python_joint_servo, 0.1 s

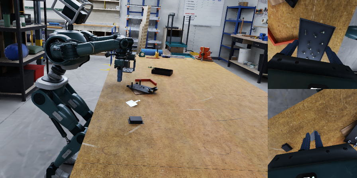R joints 103 57 -93 106 -81 96 -131, 441 -269 143, 0 -1 -100, 0 100 -1, 16. L joints 98 53 -92 117 -84 91 -25, 400 201 101, 0 0 -100, -100 0 0, 96. Torso joints 259. Base. Camera 710 -1599 511, -13 95 -30, 99 16 6
right.servo_j([1.802, 1.000, -1.616, 1.844, -1.413, 1.684, -2.291])
right.gripper.move(0.016)
left.servo_j([1.703, 0.920, -1.608, 2.047, -1.469, 1.592, -0.442])
left.gripper.move(0.096)
torso.move(0.259)
base.move(0.000, 0.000, 0.000)

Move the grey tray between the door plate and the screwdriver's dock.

right.servo_j([1.803, 1.000, -1.615, 1.848, -1.413, 1.684, -2.286])
left.servo_j([1.707, 0.924, -1.604, 2.049, -1.465, 1.597, -0.443])
left.gripper.move(0.086)
base.move(0.000, 0.004, 0.043)
